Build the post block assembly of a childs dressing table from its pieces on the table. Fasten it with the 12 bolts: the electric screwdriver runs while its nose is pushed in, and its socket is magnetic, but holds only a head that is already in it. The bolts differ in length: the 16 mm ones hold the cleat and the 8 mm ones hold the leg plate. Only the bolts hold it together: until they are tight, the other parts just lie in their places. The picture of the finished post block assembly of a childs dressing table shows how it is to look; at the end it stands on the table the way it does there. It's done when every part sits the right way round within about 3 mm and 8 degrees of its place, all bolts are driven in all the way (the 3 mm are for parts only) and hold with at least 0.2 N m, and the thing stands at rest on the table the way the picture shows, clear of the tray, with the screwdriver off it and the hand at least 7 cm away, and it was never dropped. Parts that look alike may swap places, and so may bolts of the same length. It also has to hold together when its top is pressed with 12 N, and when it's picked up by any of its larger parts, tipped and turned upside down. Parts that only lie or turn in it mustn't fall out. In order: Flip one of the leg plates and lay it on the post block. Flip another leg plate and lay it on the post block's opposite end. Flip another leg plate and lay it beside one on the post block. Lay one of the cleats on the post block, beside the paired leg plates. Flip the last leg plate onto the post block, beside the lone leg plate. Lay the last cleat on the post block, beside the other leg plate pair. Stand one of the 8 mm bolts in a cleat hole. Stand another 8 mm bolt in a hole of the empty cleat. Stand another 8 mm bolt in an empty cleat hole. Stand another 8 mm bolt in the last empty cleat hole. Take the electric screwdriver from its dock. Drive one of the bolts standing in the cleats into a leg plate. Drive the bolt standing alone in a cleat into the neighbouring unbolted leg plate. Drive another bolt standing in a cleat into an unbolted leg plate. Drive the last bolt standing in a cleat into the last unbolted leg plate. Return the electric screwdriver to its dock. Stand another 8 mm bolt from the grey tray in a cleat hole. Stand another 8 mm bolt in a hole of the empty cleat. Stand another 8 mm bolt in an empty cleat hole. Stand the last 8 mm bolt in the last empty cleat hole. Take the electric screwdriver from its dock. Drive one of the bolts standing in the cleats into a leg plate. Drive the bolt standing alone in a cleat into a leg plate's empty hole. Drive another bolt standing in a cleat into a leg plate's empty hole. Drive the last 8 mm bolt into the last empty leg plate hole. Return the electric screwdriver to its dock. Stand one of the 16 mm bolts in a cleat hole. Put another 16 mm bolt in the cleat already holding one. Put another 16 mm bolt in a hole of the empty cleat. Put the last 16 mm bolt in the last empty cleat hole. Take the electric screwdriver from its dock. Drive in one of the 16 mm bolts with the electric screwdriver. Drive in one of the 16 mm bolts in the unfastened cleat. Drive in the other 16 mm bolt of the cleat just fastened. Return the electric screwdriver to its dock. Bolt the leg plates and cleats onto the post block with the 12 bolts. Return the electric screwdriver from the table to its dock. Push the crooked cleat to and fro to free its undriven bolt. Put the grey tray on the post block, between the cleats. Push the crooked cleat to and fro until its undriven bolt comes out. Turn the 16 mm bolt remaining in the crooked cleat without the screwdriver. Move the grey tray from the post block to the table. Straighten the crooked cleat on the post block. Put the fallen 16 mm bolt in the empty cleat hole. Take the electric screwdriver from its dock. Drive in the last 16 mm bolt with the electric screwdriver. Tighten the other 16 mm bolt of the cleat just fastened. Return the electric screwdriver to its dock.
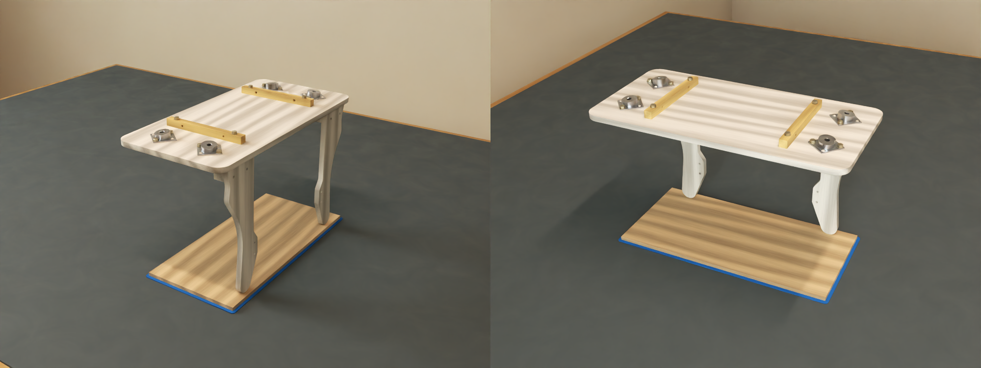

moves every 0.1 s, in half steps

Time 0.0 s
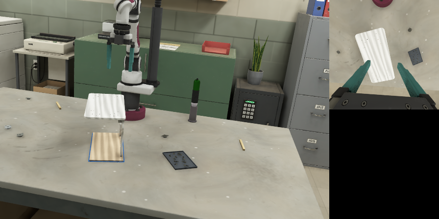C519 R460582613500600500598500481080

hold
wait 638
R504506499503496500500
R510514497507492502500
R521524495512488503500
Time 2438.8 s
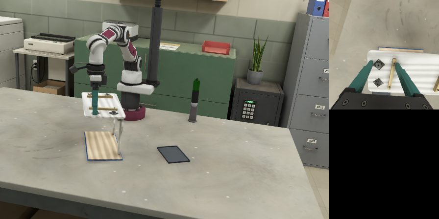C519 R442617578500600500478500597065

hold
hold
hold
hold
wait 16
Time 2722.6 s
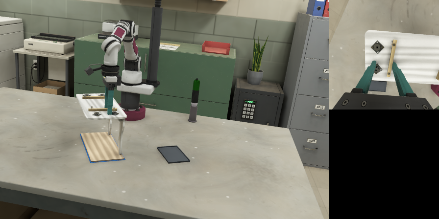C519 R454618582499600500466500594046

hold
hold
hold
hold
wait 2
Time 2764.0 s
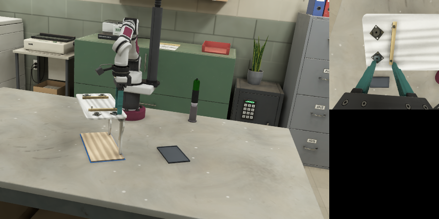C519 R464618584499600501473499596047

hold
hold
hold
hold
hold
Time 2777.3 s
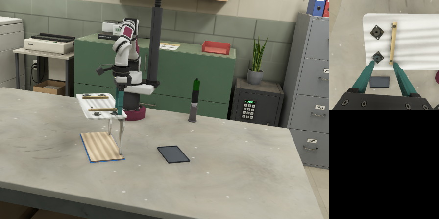C519 R464618584499600501473499596056

R498490501
R501486502
R501486502
R500488500
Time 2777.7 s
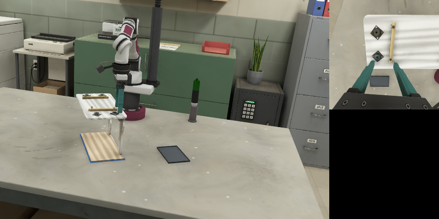C519 R464615585499600501473499596056

hold
hold
hold
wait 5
R497500500500500500460
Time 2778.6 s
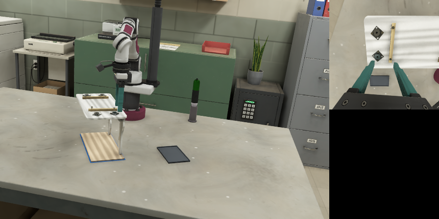C519 R464614585499600501473499596056

R490500497500498500460
R484500495500494500460
R477500492500492500460
R471498491500492500467
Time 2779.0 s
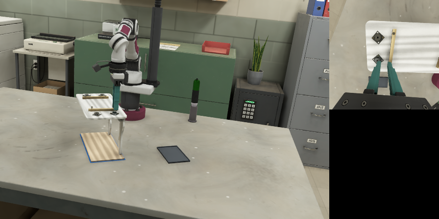C519 R460614583499600501469499595016

R468498491500490500500
R467500489500490500500
R468500491500490500500
R467500489498492501500
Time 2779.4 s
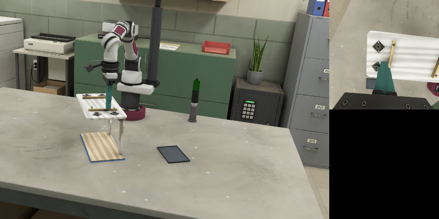C519 R453614581499600501462499593000

R466500488498492501500
R464500489500492500500
R463502487500492500500
R463504487498494501500
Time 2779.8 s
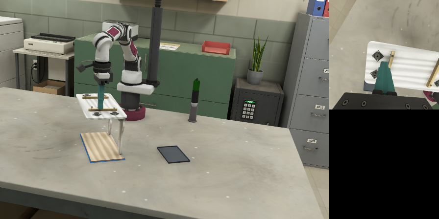C519 R447614579499600501458499591000

R467506489498496501500
R474506492
R486510495500498500500
R494510499
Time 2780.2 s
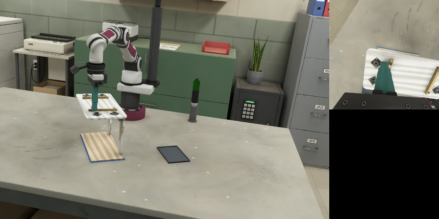C519 R442616577499600501456499590000

R500510500
hold
hold
R499500498
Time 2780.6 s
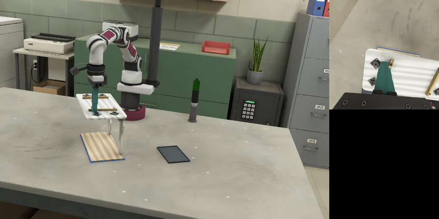C519 R442617577499600501456499590000

hold
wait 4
R500500500500500500514
R500500500500500500512
hold
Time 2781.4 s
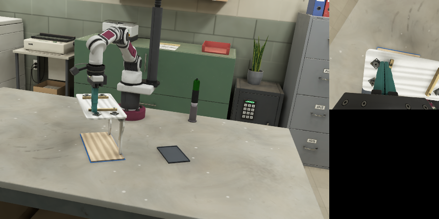C519 R442617577499600500456499590007

hold
R500500500500500500517
hold
hold
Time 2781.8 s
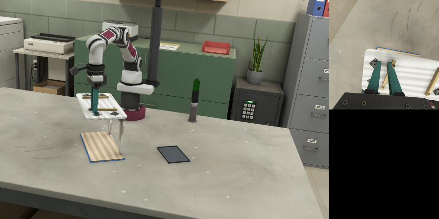C519 R441617578499600501456499590017

hold
hold
hold
hold
hold
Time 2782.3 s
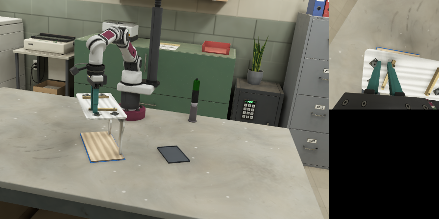C519 R441617577499600501456499590018

hold
hold
hold
hold
hold
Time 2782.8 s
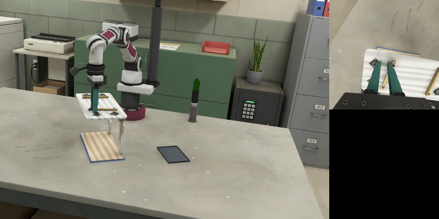C519 R441617577499600501456499590017

hold
hold
hold
hold
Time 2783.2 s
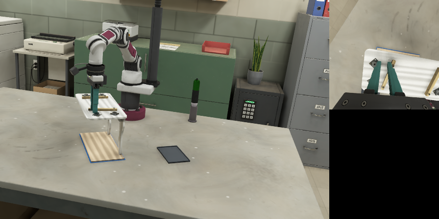C519 R441617577499600501455499589018

hold
hold
hold
hold
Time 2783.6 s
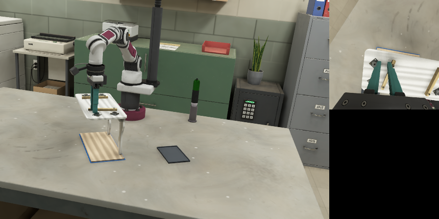C519 R441617577499600501455499589018

hold
hold
hold
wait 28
R501502502
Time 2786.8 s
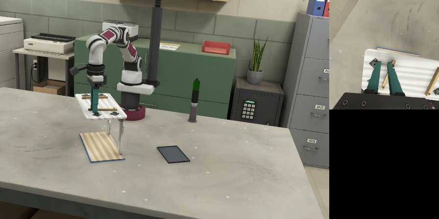C519 R441617577499600501455499589018

hold
hold
hold
hold
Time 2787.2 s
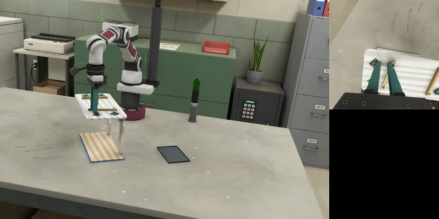C519 R441617577499600500455499589018

hold
hold
hold
hold
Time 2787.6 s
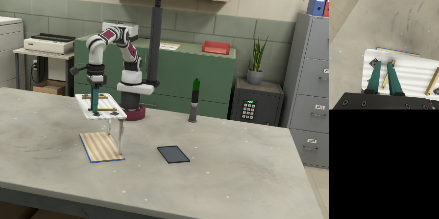C519 R441617577499600500455499589018

hold
hold
hold
hold
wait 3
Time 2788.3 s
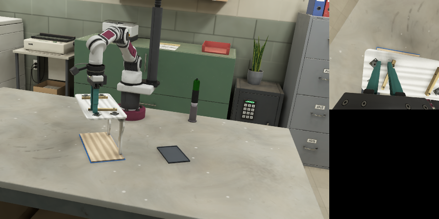C519 R441617577499600500455499589019

hold
hold
hold
hold
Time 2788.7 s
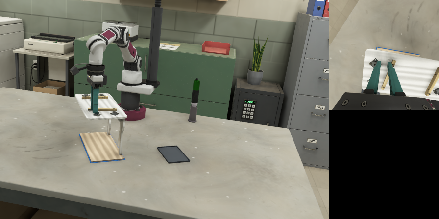C519 R441617577499600500455499589019

hold
hold
hold
hold
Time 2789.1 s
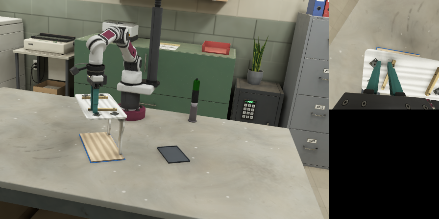C519 R441617577499600500455499589019

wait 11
R501500502500500500488
hold
hold
hold
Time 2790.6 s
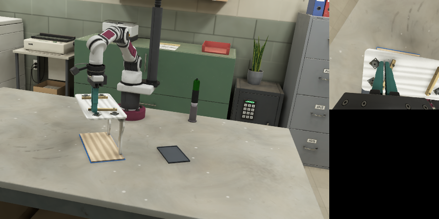C519 R442617577499600500455499589004

hold
hold
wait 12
R500496500
R503490500
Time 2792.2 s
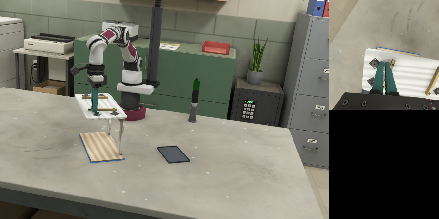C519 R442617577499600500455499589004

R511488502500502500500
R521490505500504500540
R528494507500506500540
R530498507500506500540
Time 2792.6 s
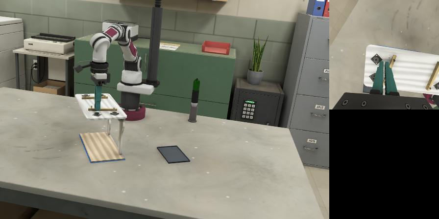C519 R445615578499600500458500591009

R530498507499504498540
R529500509499502498540
R529500509499502498530
R526500508499502498500
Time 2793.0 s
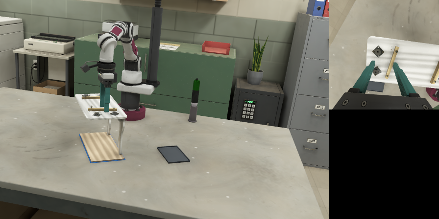C519 R451615580499600499460501591054

R524500509499502498500
R523500508499502498500
R521500505499502498500
R515500504499502498500
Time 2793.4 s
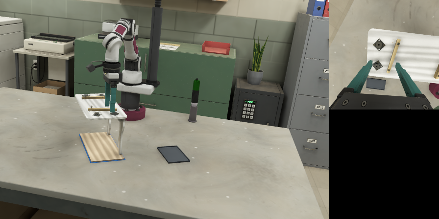C519 R456615581500600498461502592068

hold
hold
hold
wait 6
R500502500
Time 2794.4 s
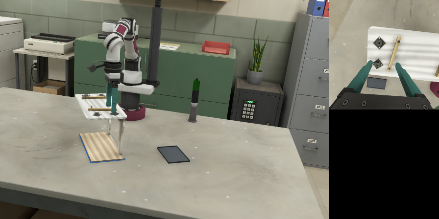C519 R457615582501600497462503592068

R502504499
R502508499
R500512500
R500514500
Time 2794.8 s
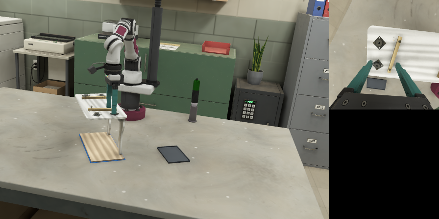C519 R457617582501600497462503592068

R500510500
hold
hold
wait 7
R500500500500500500497
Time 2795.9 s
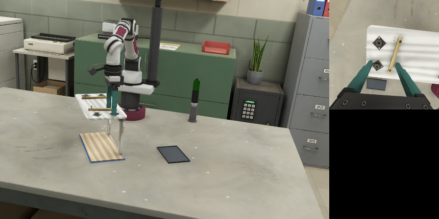C519 R457618582501600497462503592068

hold
R500500500500500500497
R500500500500500500497
R500500500500500500497
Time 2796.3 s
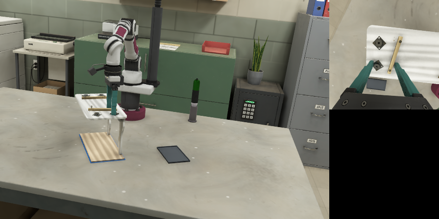C519 R457618582501600497462503592062

R500500500500500500497
R500500500500500500497
hold
R498500501500500500497
hold
R498500501500500500497
R498500501501500502497
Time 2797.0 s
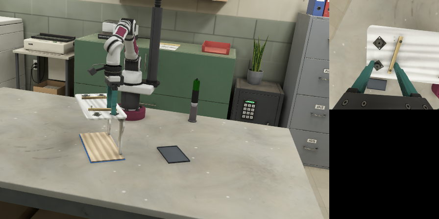C519 R457618581501600497462503592057

R498500501501500502497
hold
R498502501500498500497
hold
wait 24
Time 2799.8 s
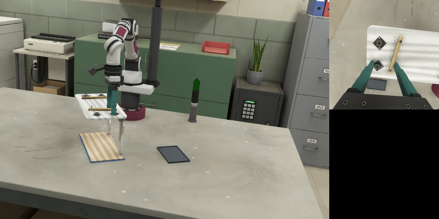C519 R457618581501600497462503592057

hold
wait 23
R498500501501500502484
hold
R498500501504498502500
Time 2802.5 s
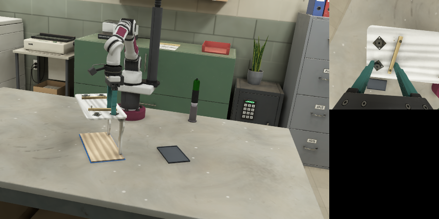C519 R457618581500600497462503593056

R498498501
R498498501504498502500
R498498501505498504500
hold
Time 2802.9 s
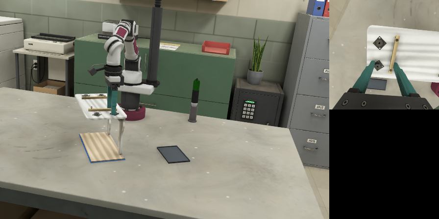C519 R458617581500600499463501593054

R498500501505496504500
hold
R497500502505496504500
hold
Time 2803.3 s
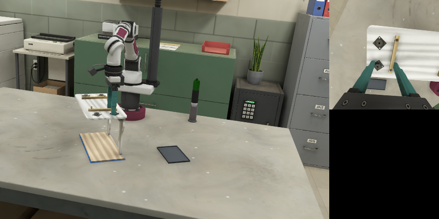C519 R458617581500600501463499593054

R497498502505496504500
hold
hold
hold
hold
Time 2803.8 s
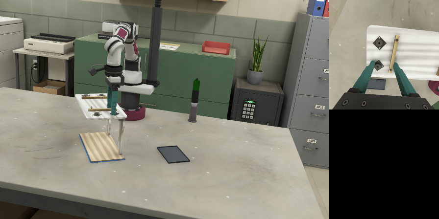C519 R458617581499600503463497593054

hold
hold
hold
hold
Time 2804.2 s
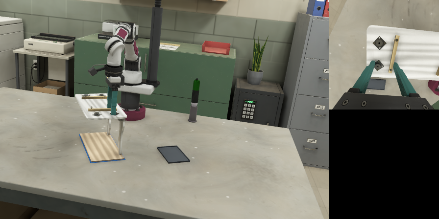C519 R458617581499600503463497593054

hold
hold
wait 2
R500502503
hold
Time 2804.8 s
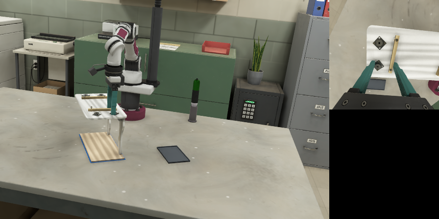C519 R457617581498600503463497593054

hold
hold
hold
hold
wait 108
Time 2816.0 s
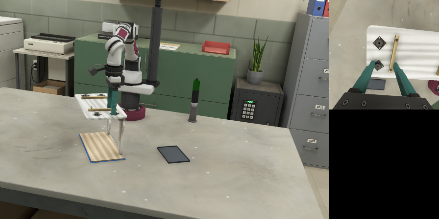C519 R458617581498600503463496593054

R498502501500498500500
R498502501497498500500
R498502501493498498500
R498504501490498497500
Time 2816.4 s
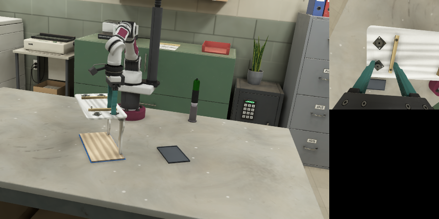C519 R458617582499600501463499593054

R498504501492496496500
hold
hold
hold
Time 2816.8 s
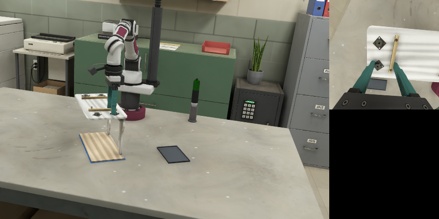C519 R458617581500600498463502593054

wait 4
R498502501
hold
R498502501500496500515
R498502501500496500512
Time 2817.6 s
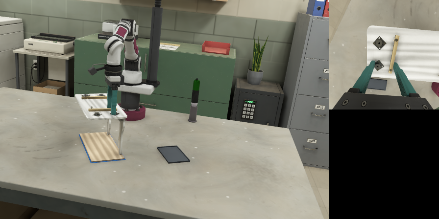C519 R457617581500600498463502593061

hold
hold
hold
hold
hold
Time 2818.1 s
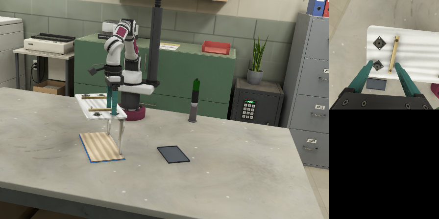C519 R457617582500600498462502592066

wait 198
R500500497
hold
R499500496501500502500
R495500496
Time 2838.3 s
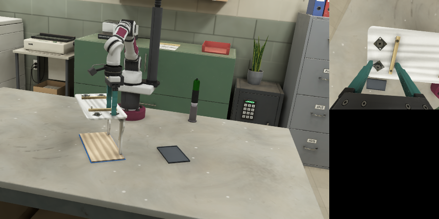C519 R457617581500600498462501592066

R490500497503502500500
R487500500503502500500
R490500500
R492500499501500502500
